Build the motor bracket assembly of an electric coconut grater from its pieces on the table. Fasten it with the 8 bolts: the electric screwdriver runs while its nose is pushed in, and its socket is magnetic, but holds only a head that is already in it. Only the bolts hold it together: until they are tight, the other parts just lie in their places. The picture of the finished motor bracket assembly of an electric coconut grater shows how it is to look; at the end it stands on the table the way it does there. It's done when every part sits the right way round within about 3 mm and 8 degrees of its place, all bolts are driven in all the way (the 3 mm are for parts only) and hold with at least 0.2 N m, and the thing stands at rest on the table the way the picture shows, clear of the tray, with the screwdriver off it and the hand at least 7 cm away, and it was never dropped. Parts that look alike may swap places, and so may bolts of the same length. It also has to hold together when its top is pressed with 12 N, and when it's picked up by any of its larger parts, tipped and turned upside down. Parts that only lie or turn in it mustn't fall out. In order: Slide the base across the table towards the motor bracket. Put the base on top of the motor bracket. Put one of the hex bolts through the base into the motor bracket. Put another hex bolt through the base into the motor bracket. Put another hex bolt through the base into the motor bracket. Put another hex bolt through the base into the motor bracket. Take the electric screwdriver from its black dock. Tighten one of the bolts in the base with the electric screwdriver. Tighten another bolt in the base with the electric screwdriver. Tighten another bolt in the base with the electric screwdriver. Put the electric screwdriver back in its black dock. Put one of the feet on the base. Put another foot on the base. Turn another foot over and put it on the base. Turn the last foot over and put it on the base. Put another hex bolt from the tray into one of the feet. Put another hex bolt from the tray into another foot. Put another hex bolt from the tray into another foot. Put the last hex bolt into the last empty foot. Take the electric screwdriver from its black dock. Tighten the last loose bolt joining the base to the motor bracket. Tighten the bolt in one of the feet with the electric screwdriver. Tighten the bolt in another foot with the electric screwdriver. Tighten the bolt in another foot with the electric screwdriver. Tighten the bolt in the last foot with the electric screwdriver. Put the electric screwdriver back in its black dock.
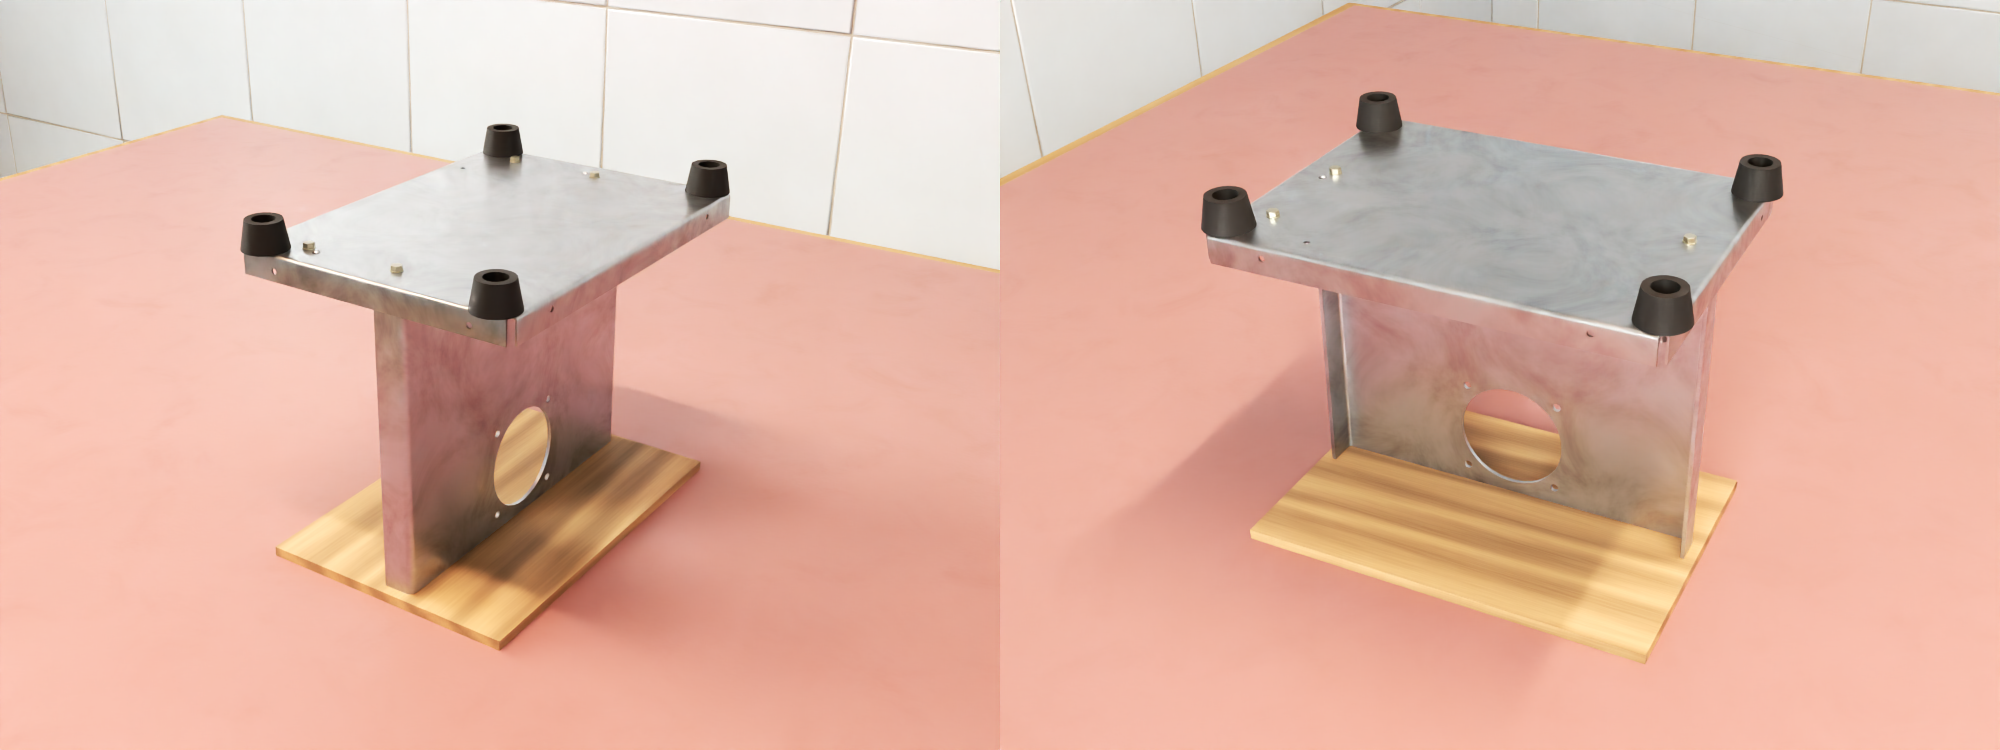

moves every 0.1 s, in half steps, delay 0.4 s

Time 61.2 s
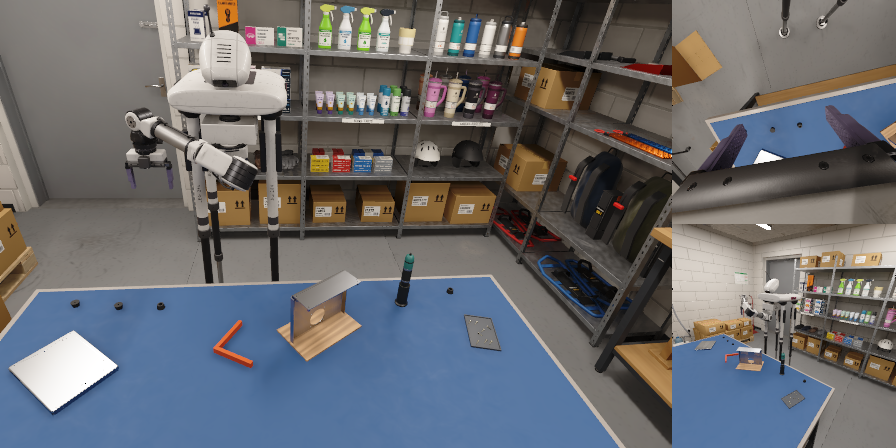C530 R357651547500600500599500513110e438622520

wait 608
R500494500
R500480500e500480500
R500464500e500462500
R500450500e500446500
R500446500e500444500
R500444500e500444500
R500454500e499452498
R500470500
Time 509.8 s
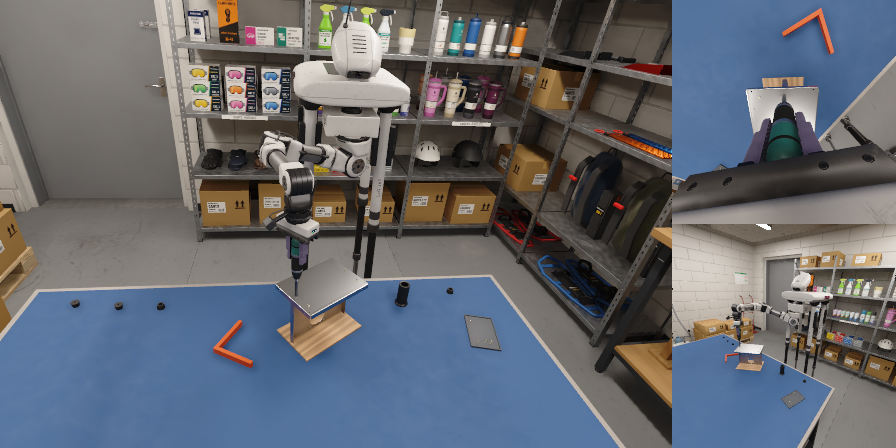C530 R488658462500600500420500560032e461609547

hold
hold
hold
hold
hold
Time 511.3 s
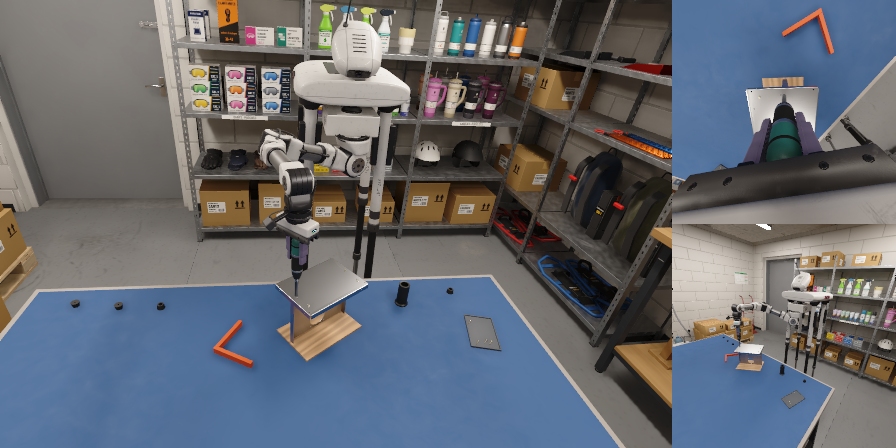C530 R488658462500600500420500561032e461607547

R500488500
R502478499502494499500
R504474498500486500500
R511472495500472500500
R515480491500462500500
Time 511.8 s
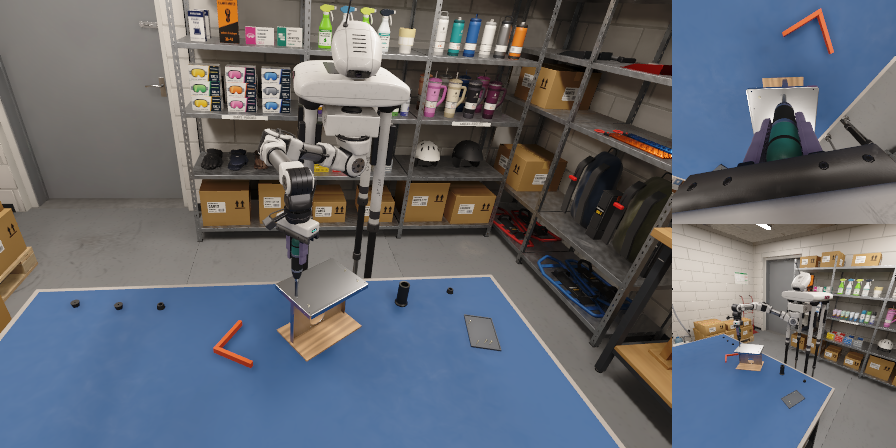C530 R488657462500600500420500561032e461606547

R524486480500450500500
R528490474500444500500
R528494474500442500500
R527498477500446500500
R522502481499454498500
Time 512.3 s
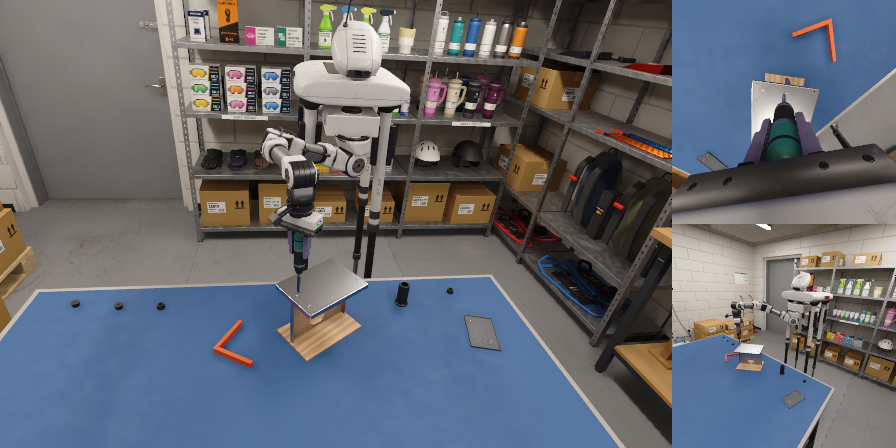C530 R490652459500600500408500538032e464606544

R517504485499462498500
R509504491498472501500
R507502497498482501500
R504502500500492500500
hold
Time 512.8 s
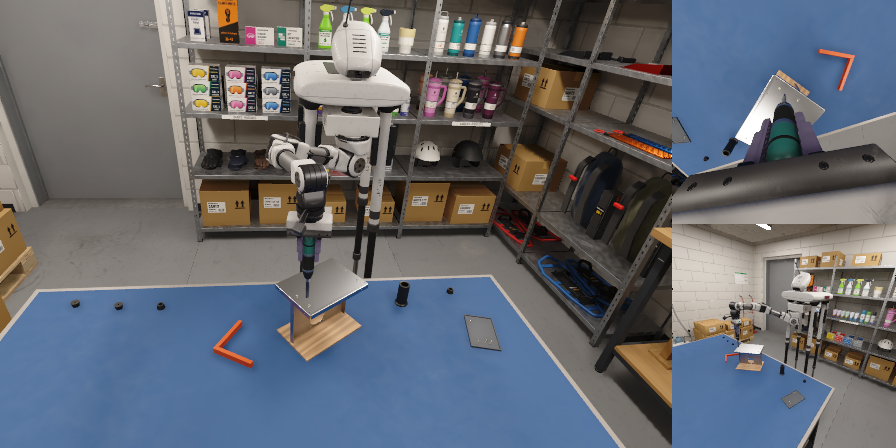C530 R496652454501600501400501495032e469608538

hold
hold
hold
hold
hold
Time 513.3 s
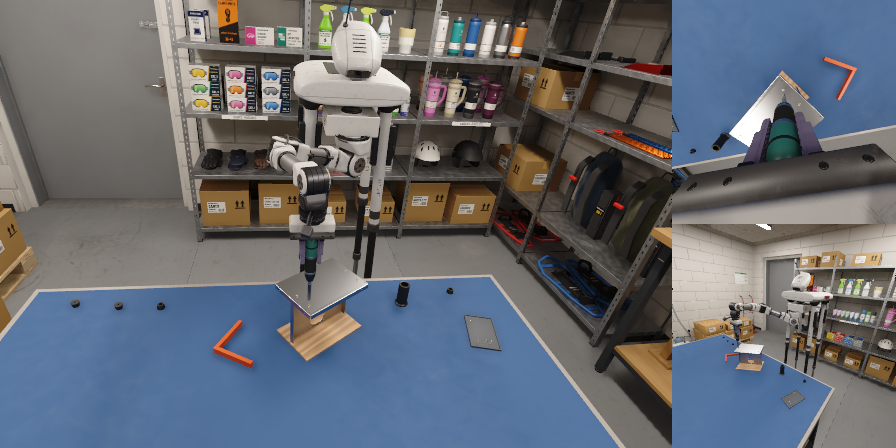C530 R497653453500600500401500487032e469609538

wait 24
R501500493
R500504487
R501508484
R499510489
R502506495
hold
hold
hold
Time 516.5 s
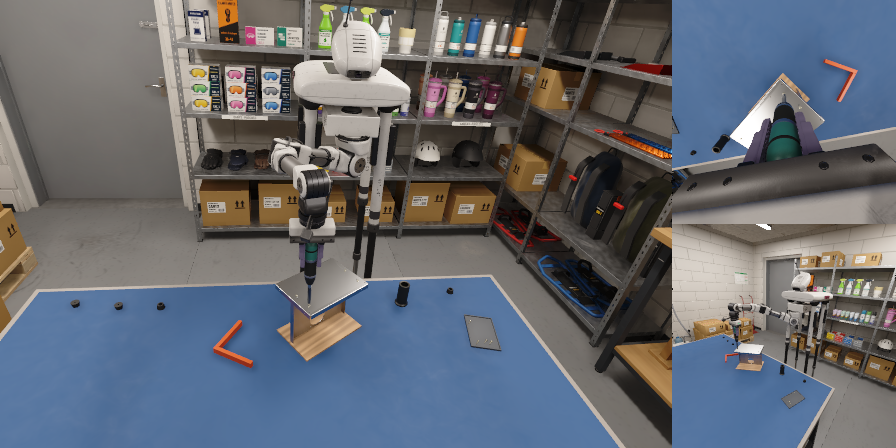C530 R497655451501600501401501487032e471610536

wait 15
R498502501
R498506501
R498510501
R500512500
R500516500
hold
